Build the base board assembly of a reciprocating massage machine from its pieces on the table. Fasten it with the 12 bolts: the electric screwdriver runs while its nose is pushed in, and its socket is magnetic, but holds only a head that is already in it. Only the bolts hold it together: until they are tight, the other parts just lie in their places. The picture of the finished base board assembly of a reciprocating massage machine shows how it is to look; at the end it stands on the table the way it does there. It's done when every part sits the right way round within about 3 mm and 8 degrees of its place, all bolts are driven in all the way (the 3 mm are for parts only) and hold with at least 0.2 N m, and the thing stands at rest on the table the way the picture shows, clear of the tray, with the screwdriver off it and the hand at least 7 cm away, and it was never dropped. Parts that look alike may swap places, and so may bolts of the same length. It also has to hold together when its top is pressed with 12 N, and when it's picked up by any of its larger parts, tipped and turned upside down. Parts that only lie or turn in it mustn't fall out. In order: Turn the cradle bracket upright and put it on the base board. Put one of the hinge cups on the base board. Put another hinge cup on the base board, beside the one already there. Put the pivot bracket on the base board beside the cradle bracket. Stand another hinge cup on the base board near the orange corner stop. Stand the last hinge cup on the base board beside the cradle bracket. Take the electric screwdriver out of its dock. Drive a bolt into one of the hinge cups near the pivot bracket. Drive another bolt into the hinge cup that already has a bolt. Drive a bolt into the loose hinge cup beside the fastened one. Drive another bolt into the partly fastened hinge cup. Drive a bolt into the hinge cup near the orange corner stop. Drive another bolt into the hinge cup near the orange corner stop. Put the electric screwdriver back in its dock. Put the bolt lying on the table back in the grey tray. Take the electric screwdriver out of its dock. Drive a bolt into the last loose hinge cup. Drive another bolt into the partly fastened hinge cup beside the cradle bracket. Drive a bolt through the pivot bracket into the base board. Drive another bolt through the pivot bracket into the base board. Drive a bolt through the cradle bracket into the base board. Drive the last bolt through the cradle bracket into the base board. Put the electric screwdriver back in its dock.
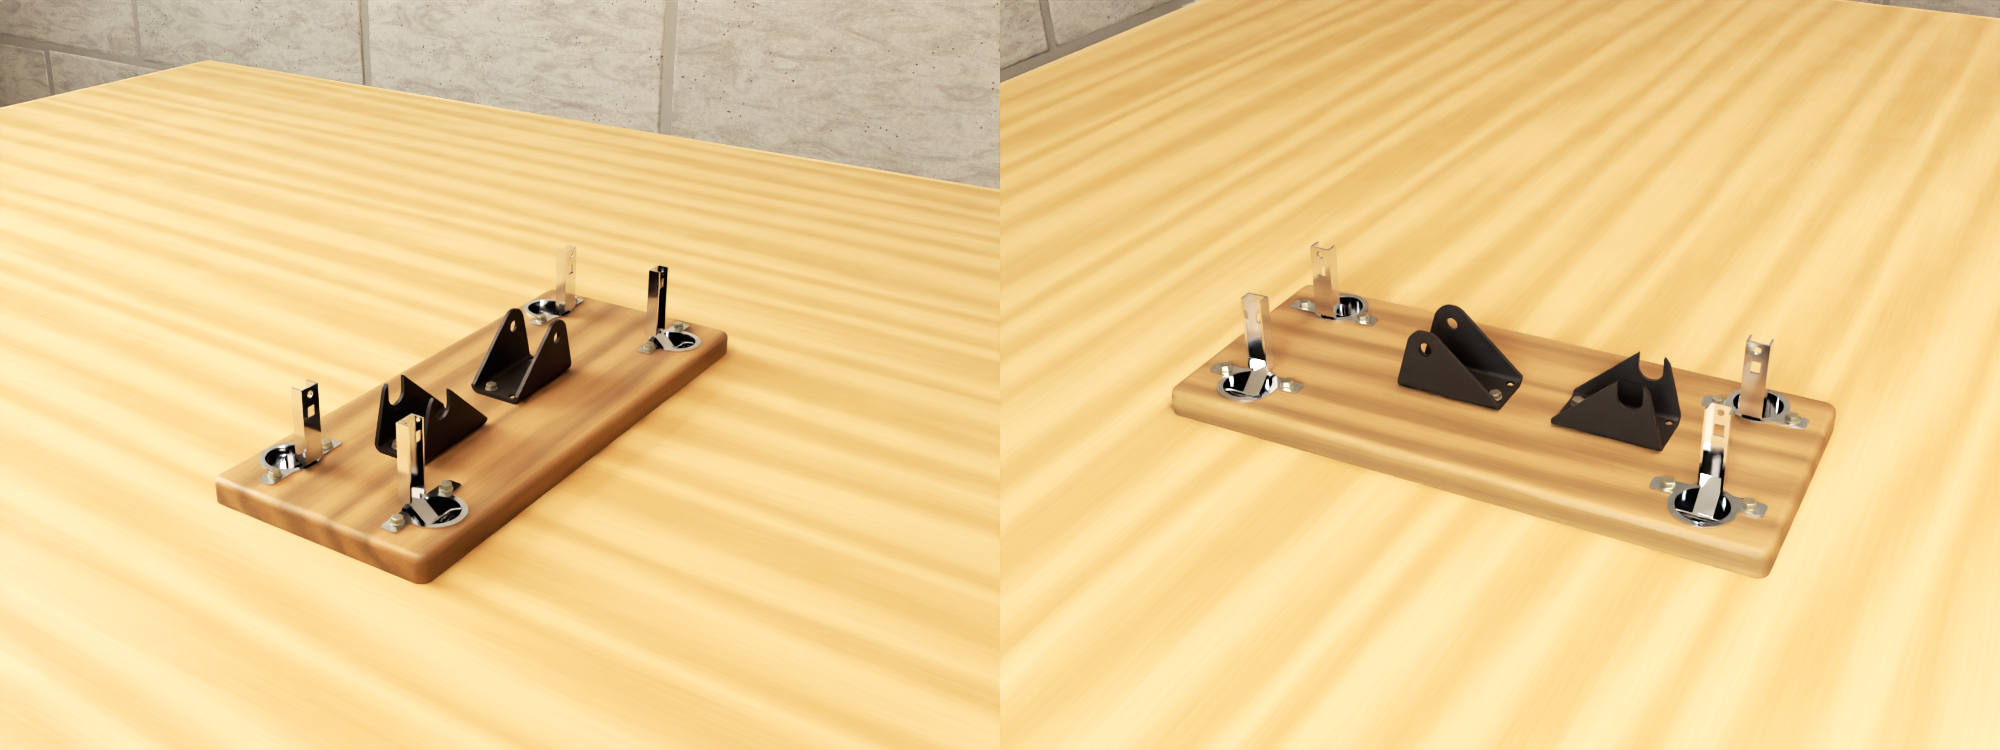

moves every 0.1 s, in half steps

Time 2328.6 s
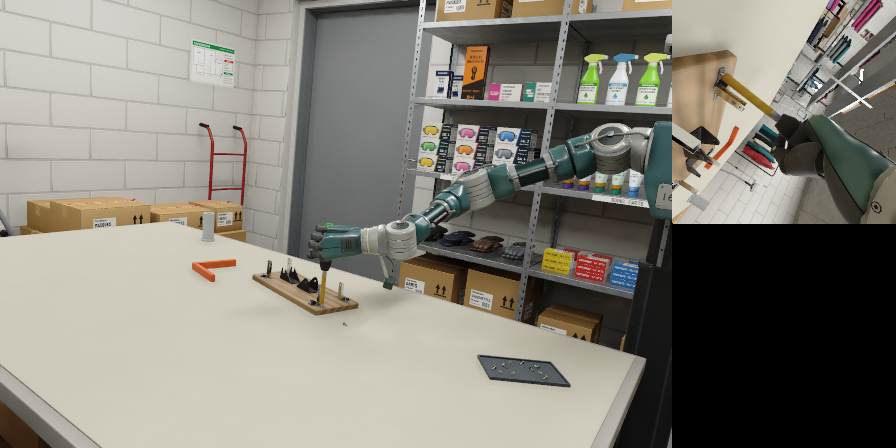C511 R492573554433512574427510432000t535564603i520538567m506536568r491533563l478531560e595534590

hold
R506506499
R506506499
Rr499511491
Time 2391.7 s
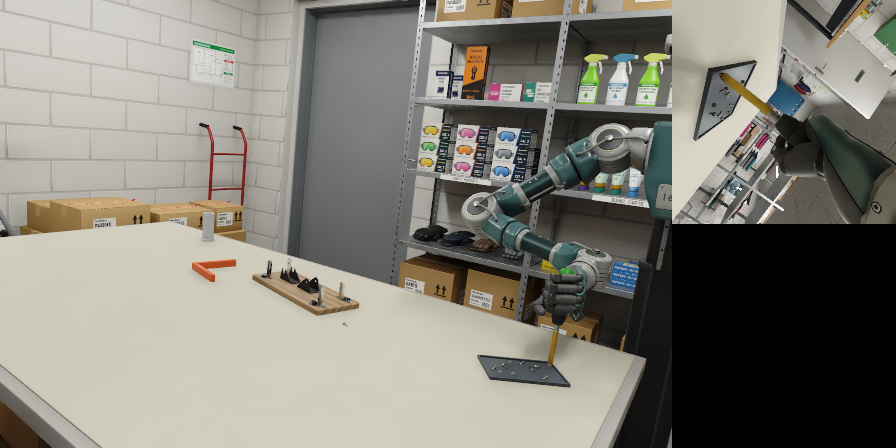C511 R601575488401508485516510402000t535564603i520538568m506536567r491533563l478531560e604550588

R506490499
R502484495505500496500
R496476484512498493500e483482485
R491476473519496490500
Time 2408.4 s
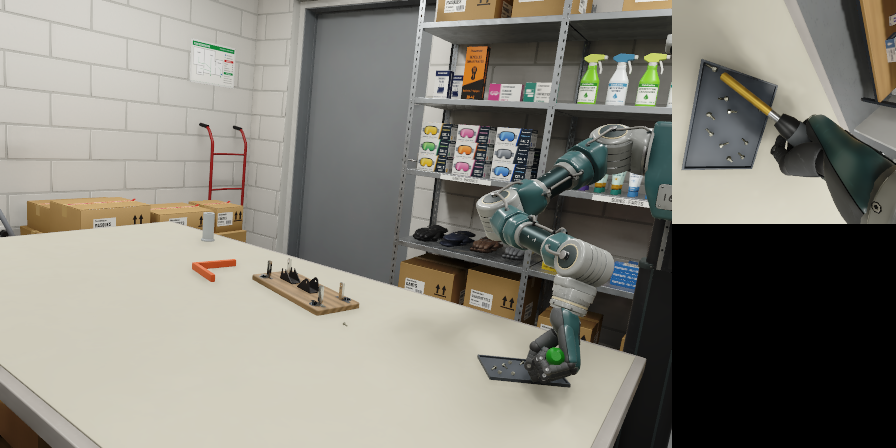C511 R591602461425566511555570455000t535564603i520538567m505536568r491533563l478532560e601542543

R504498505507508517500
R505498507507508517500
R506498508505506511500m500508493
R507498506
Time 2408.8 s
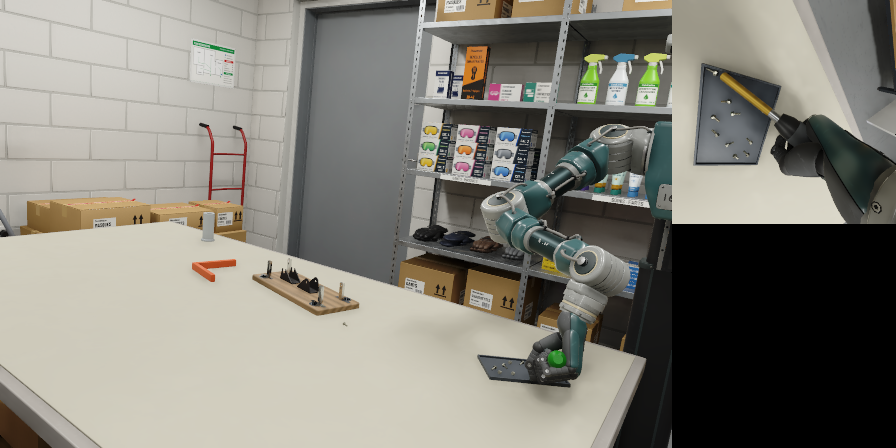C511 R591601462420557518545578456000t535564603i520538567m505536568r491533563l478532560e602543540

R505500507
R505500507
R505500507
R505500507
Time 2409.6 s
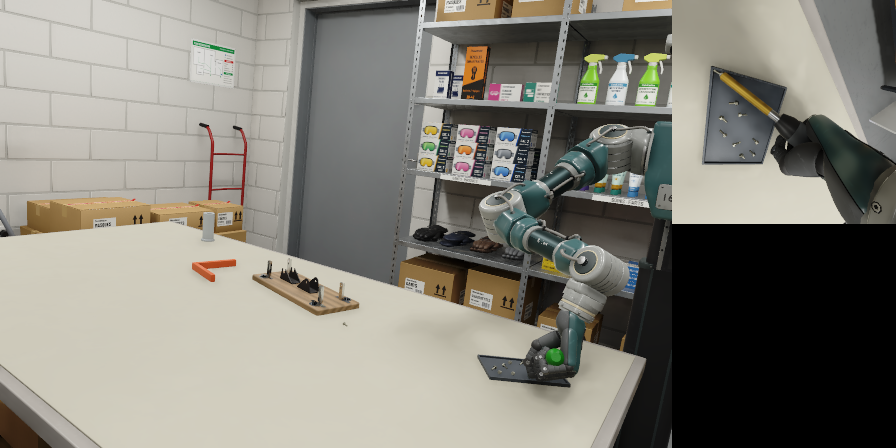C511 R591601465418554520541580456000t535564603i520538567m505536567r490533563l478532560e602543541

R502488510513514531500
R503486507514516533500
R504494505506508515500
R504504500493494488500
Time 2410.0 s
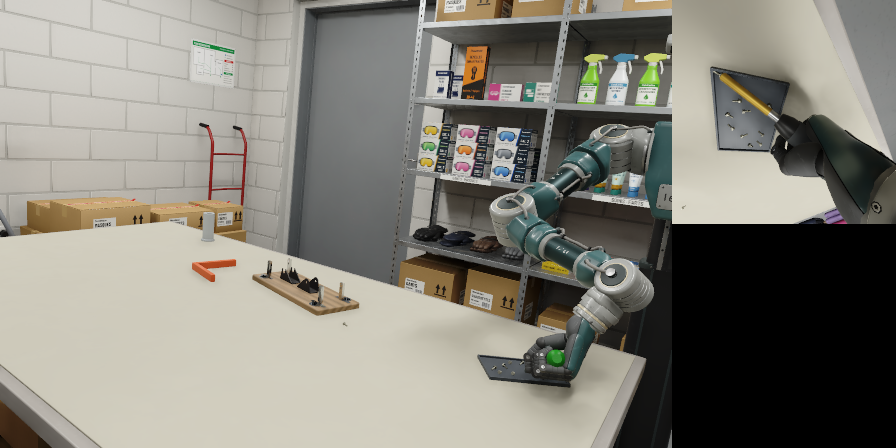C511 R591598466412536531523589461000t535564603i520538567m505536567r490533563l478532560e605543534

R506510498486486471500r499511491l500508488
R507510495484484468500
R508510492484484468500
R509510492484484468500i501509489
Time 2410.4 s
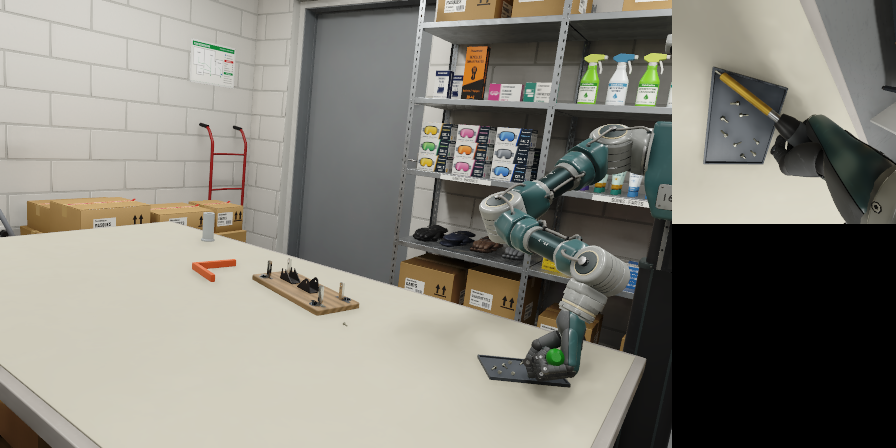C511 R592602465420558517546577456000t535564603i520538567m505536567r491533563l478532560e602543543

R509510492484486468500
R509508492484486468500
R507502497492494486500
R502494504504508514500
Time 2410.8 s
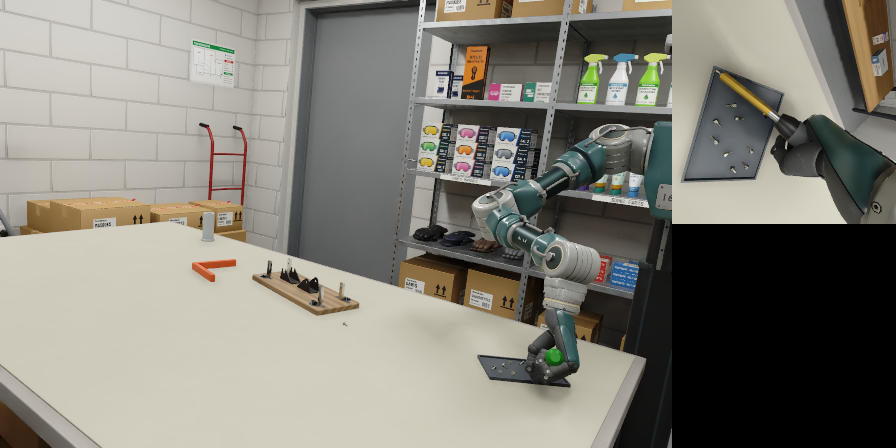C511 R593604463432573505564563456000t535564603i520538567m505536567r491533563l478532560e600543548

R499490507513516529500
R498486510514518533500m501508493
R499486509512518534500r499511491
R499486509512518534500
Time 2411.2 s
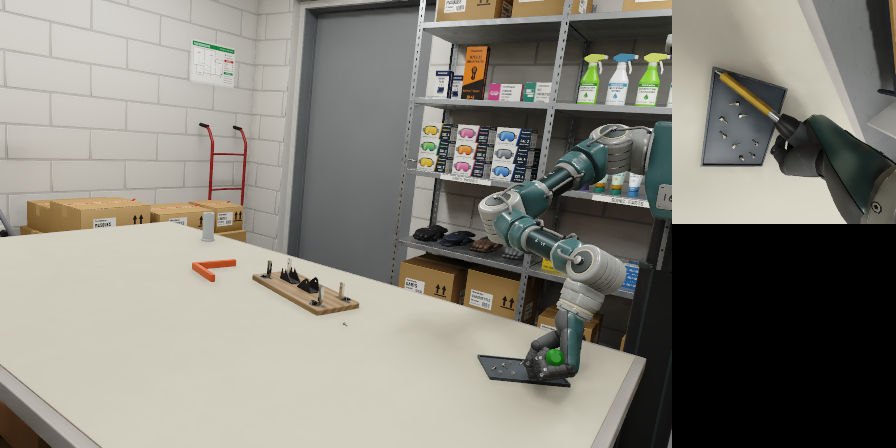C511 R591601465419555519543579457000t535564603i520538567m506536567r491533563l478532560e602543542

R501484508515518535500
R503484507513516536500
R503486503509512527500
R503490497m499508494
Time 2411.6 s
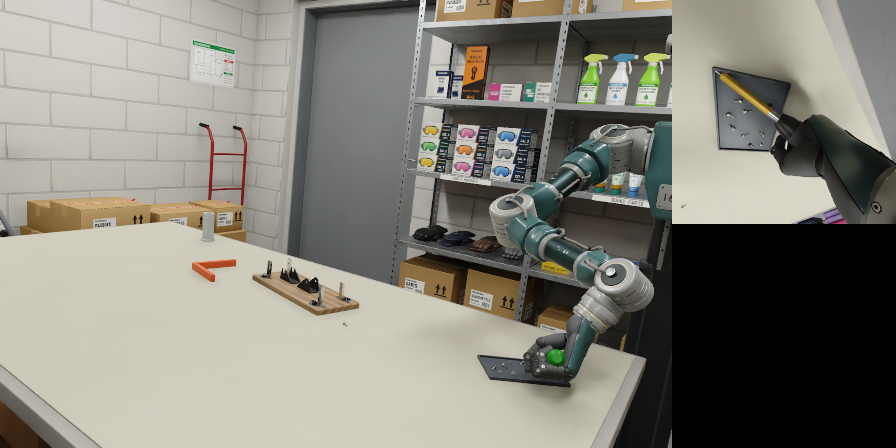C511 R591598467411534532520590462000t535564603i520538567m506536567r491533563l478532560e606543534

R501492493
R499490494
R499490492
R497490488
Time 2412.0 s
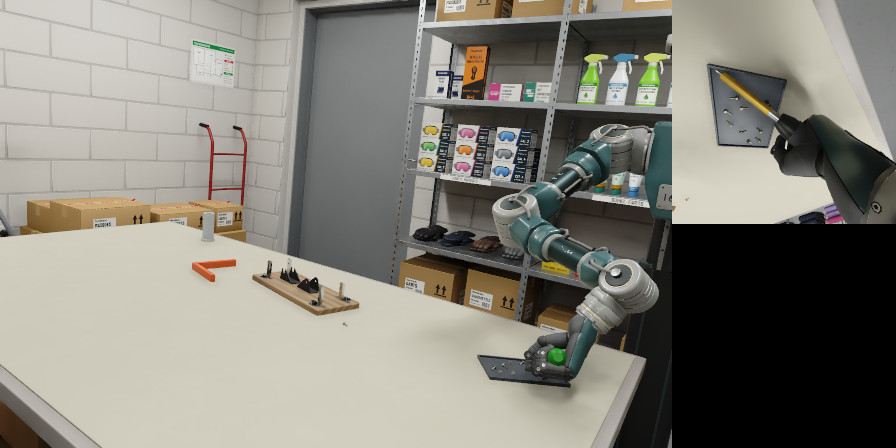C511 R590597465411532533518591462000t535564603i520538567m505536568r491533563l478532560e606543532

R498492490l501508488
R500494496i500509489
Rr499511492
hold
hold
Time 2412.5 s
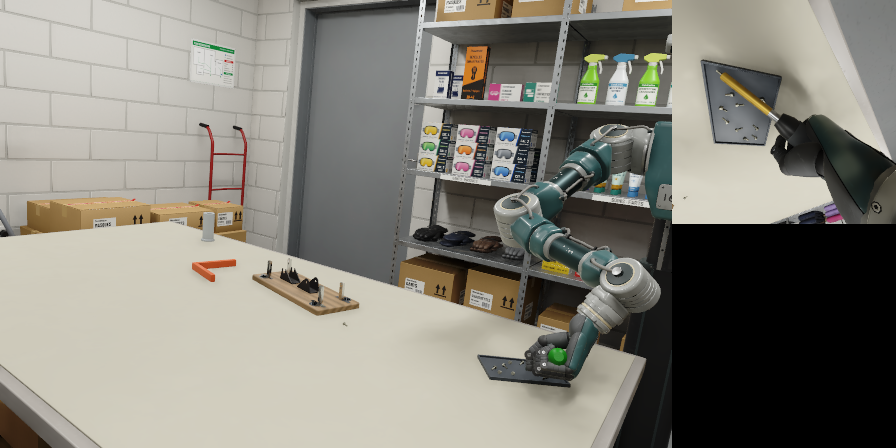C511 R590596464411532533518590462000t535564603i520538567m505536568r491533563l478531560e607542531

hold
hold
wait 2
Ri501509489m500508493
Rl500509489
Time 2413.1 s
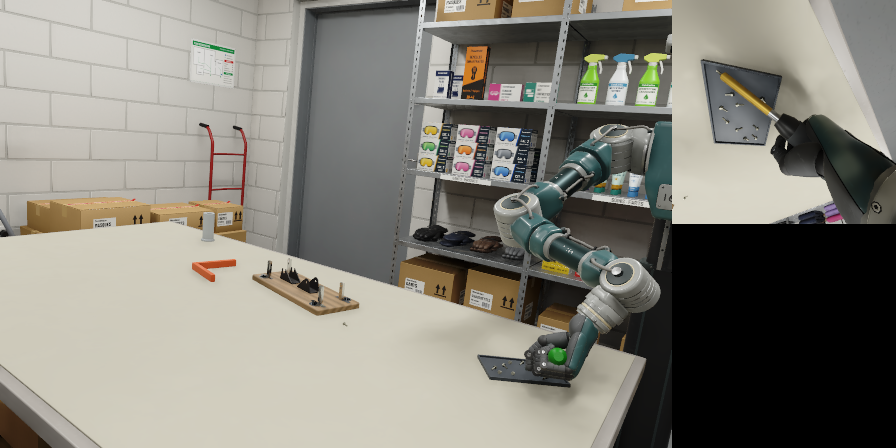C511 R590596464411532533518591462000t535564603i520538567m505536568r491533563l478531560e607542531

hold
hold
hold
hold
Rr499511491
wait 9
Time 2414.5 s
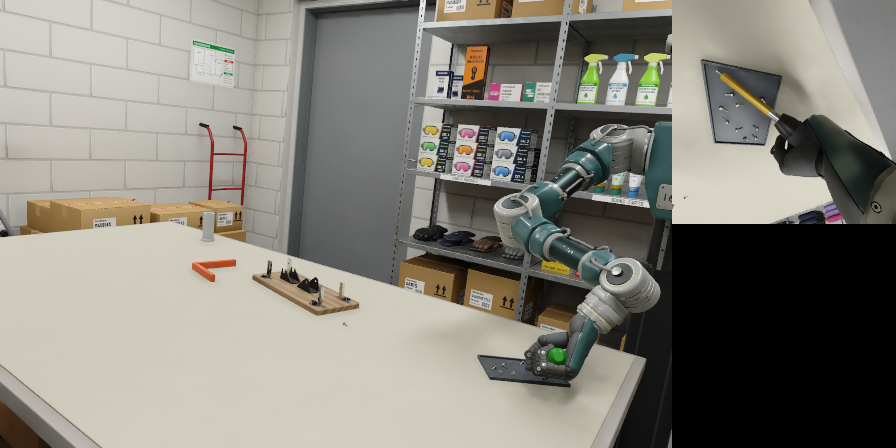C511 R590596464411532533518591462000t535564603i520538567m506536567r491533563l478532560e607542531

hold
hold
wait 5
Rr498510491
hold
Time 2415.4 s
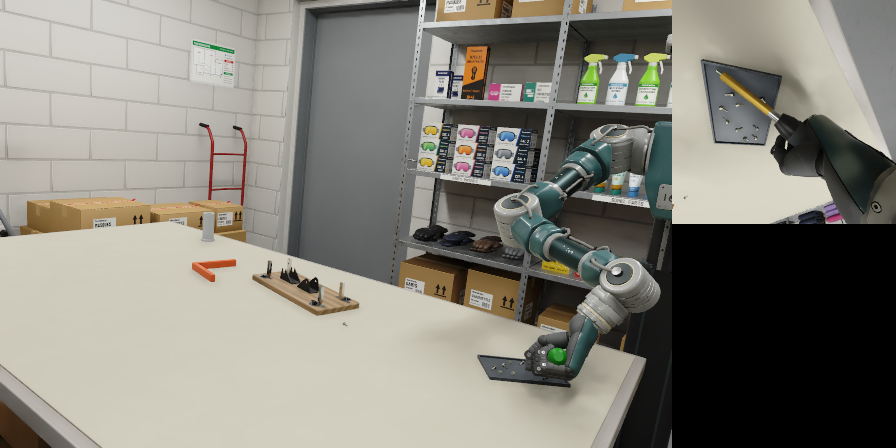C511 R590596464411532533518591462000t535564603i520538567m506536567r491533563l478532560e607542531

Rl500508489
hold
hold
hold
Rr499511491
hold
hold
hold
hold
hold
hold
hold
Rr499511491
hold
hold
hold
hold
hold
Rl500508488
Ri500509488
hold
Rm499508493
hold
hold
hold
Rm500508493
hold
Ri501509489
hold
Rr499511492
Rl501509488
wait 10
Rl500508489
Rr499511491
hold
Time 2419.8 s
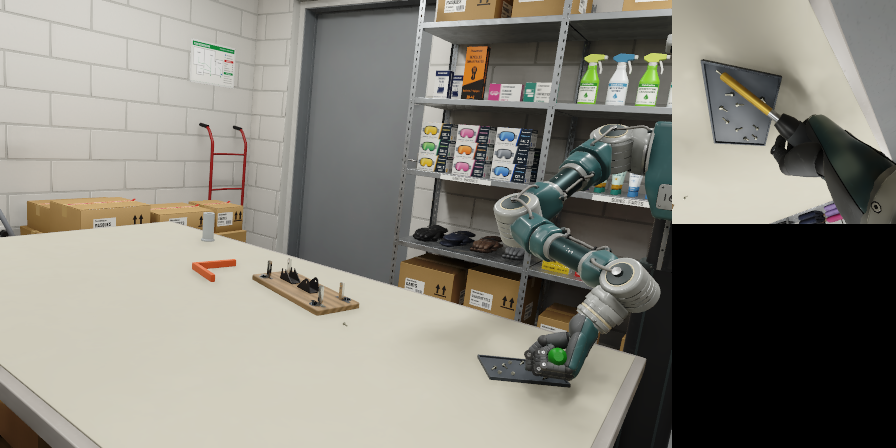C511 R590596464411532533518591462000t535564603i520538567m505536567r491533563l478532560e607542531

Rm500508494
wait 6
Rm500508493
hold
hold
hold
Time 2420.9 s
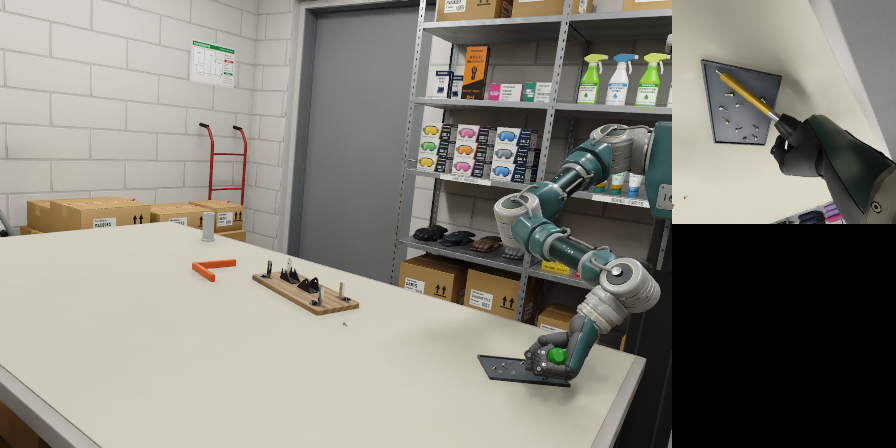C511 R590596464411532533518591462000t535564603i520538567m506536567r491533563l478532560e607542531

hold
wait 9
Rr498511491
hold
hold
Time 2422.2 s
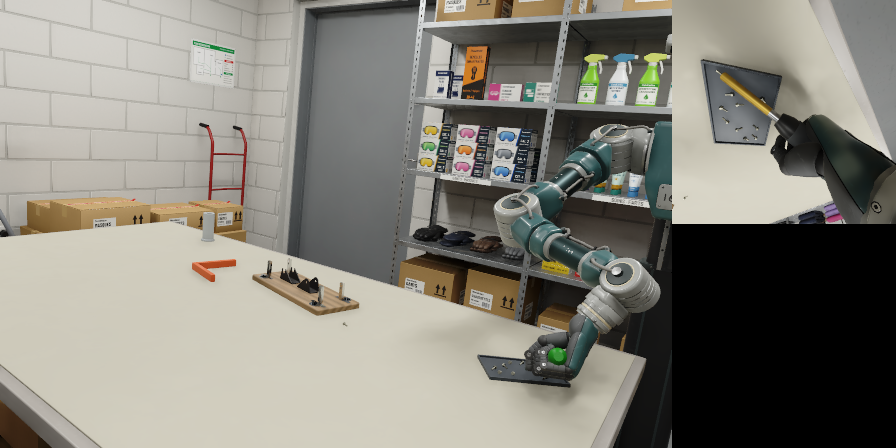C511 R590596464411532533518591462000t535564603i520538567m506536567r490533563l478532560e607542531

hold
hold
hold
hold
hold
hold
hold
Rr499511491
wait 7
Rl500508488
hold
hold
hold
hold
Rm499508493
hold
Rr499511491
hold
hold
hold
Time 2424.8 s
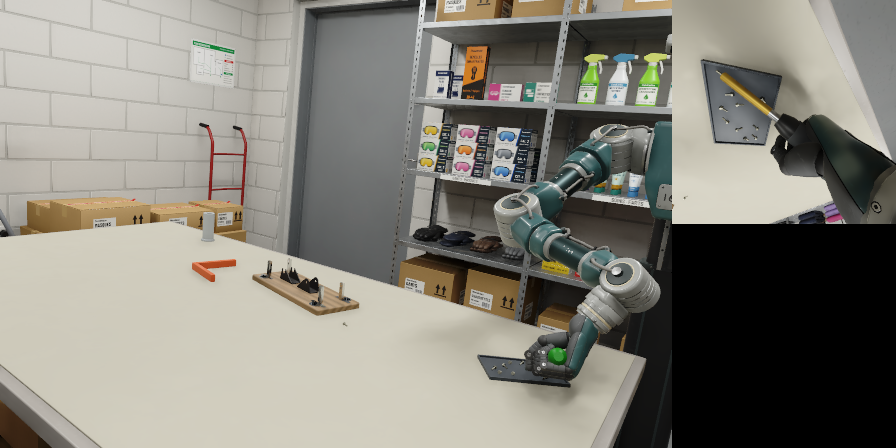C511 R590596464411532533518591462000t535564603i520538567m505536567r491533563l478532560e607542531

hold
hold
hold
Rm500508493
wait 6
Rm500508494
hold
hold
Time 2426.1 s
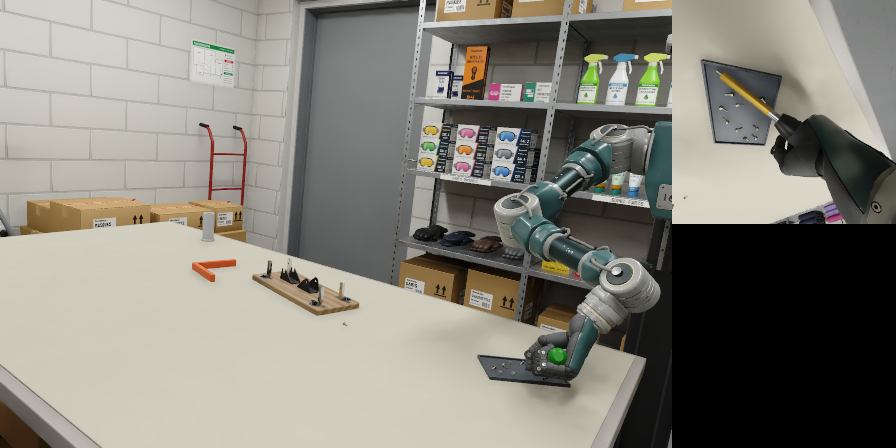C511 R590596464411532533518591462000t535564603i520538567m505536568r491533563l478532560e607542531

hold
Rr499511492
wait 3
Rm500508493
hold
Ri501508488
hold
hold
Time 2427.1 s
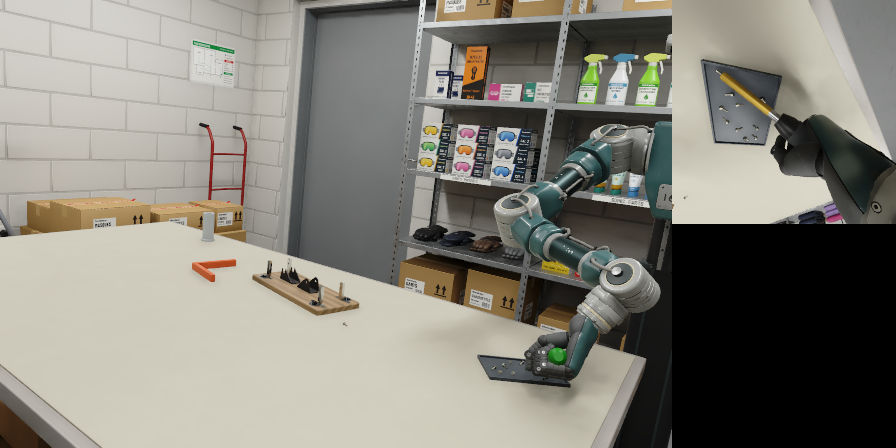C511 R590596464411532533518591462000t535564603i520538567m506536567r491533563l478531559e607542531

Rr499511491
Rl501509489
hold
hold
hold
hold
Ri501509489
hold
Rl500508489
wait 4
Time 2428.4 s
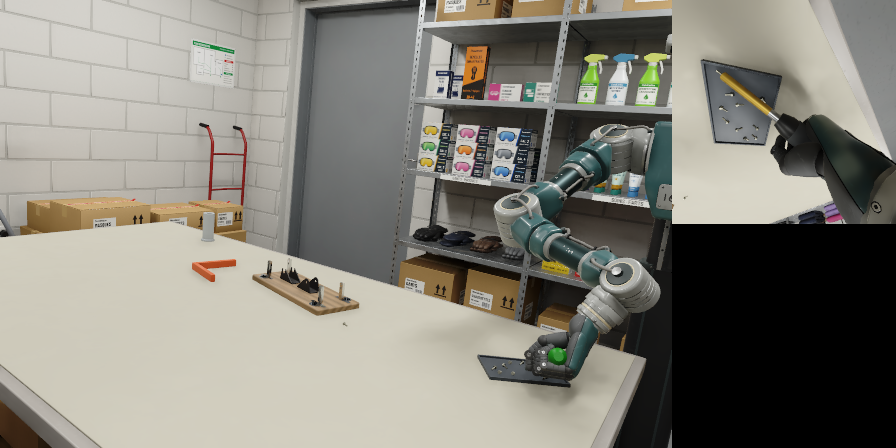C511 R590596464411532533518591462000t535564603i520538567m506536567r491533563l478532560e607542531

hold
hold
hold
hold
Ri500509489r498511491
hold
hold
hold
hold
hold
hold
hold
Rl500508489
hold
hold
Rr499511491
Ri501509489m499508493
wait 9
Rm500508494
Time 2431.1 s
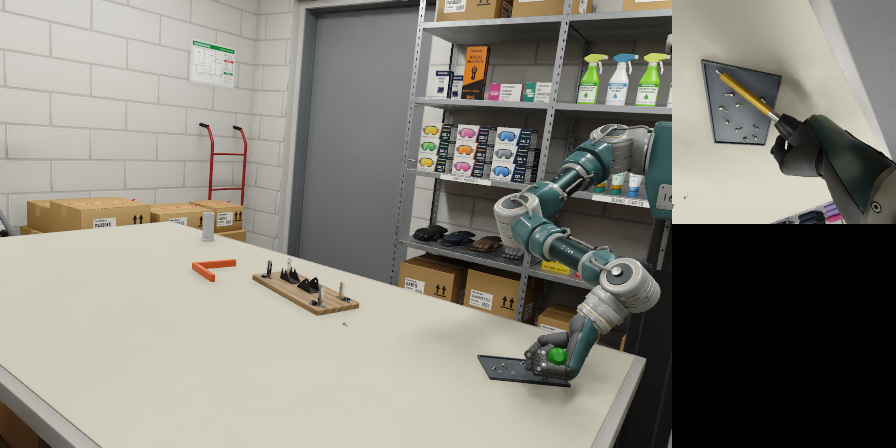C511 R590596464411532533518591462000t535564603i520538567m505536568r491533563l478532560e607542531

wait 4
Rr499511492
hold
Rm500508493
hold
hold
hold
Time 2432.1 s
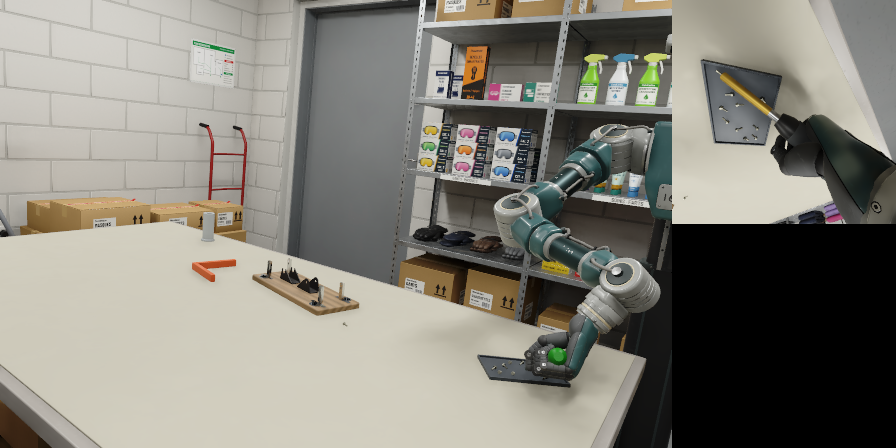C511 R590596464411532533518591462000t535564603i520538567m505536567r491533563l478532560e607542531

hold
Rr499511491
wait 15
Rl501509489
hold
hold
hold
hold
hold
Rl500508489
hold
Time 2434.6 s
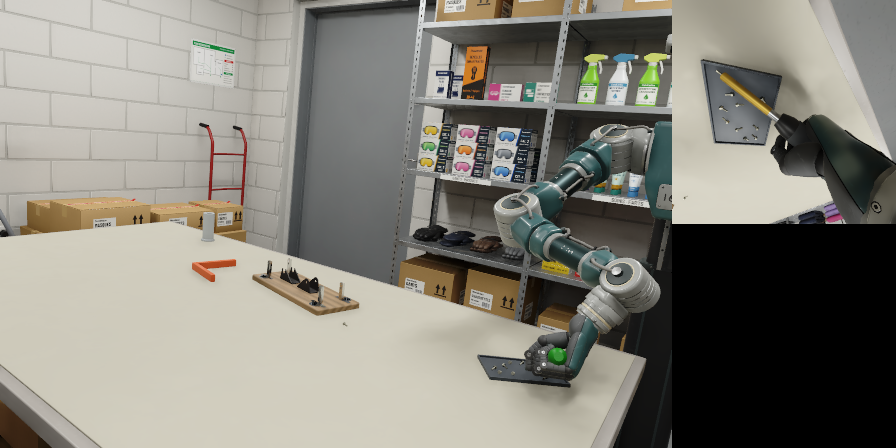C511 R590596464411532533518591462000t535564603i520538567m505536567r491533563l478532560e607542531

hold
hold
hold
hold
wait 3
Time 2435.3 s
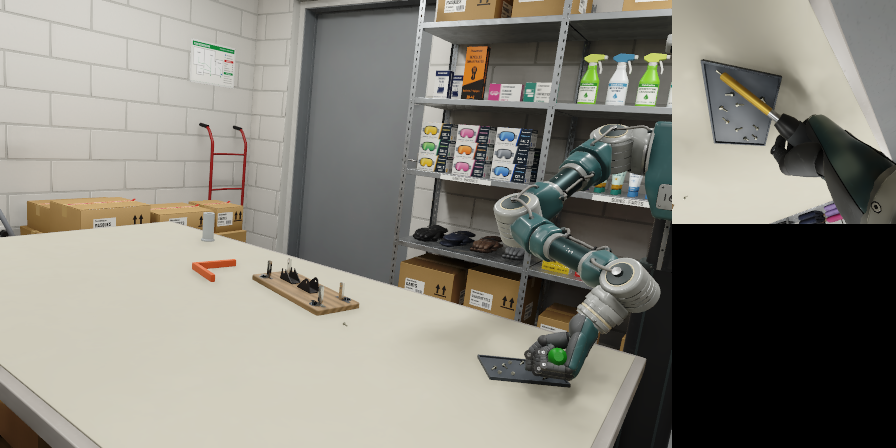C511 R590596464411532533518591462000t535564603i520538567m505536567r491533563l478532560e607542531

hold
hold
hold
Rl500508489
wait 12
Rr498510491
hold
hold
hold
hold
hold
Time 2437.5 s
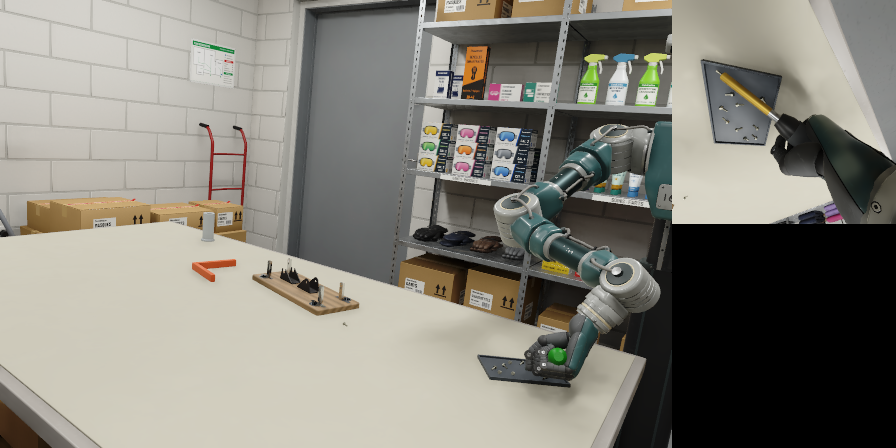C511 R590596464411532533518591462000t535564603i520538567m505536567r490533563l478532560e607542531

Rr499511491
hold
hold
Rl500508488
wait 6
Rr499511492
hold
hold
hold
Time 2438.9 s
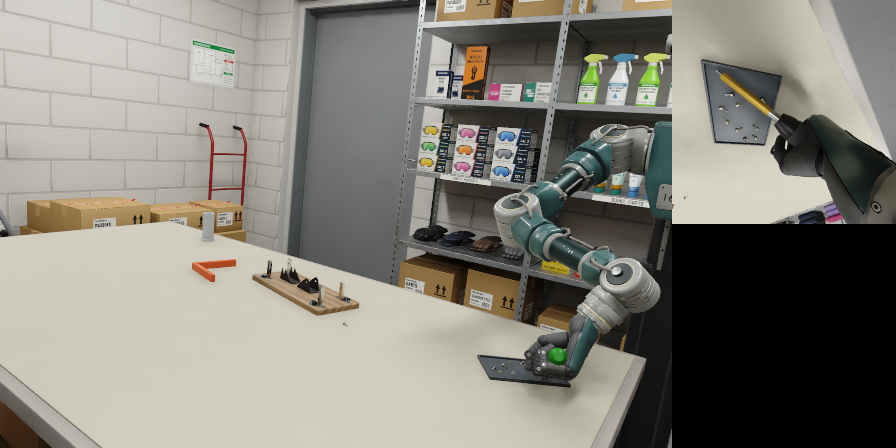C511 R590596464411532533518591462000t535564603i520538567m505536567r491533563l478532560e607542531

hold
hold
hold
hold
hold
hold
Rl501509489
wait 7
Rr499511491
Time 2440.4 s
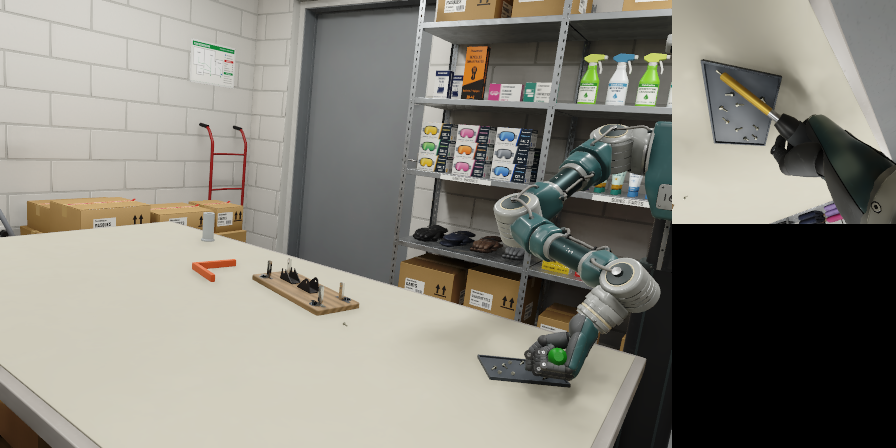C511 R590596464411532533518591462000t535564603i520538567m505536567r491533563l478532560e607542531

Rl500508488
hold
hold
hold
hold
Rl500508489
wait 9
